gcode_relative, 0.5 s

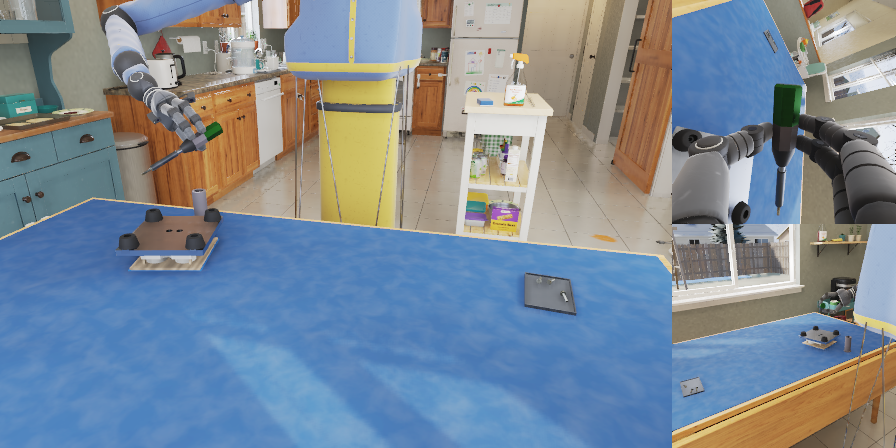R 711 -194 282, 40 83 -39, 54 13 83, 25, tips 0 -24 175, 15 25 177, -15 24 177. Base. Camera 1708 462 522, -89 -27 -38, -29 96 0

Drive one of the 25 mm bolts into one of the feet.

G91 G1 X-10.7 Y-52.5 Z6.7 A18.1 B18.3 C-11.9 S10.8
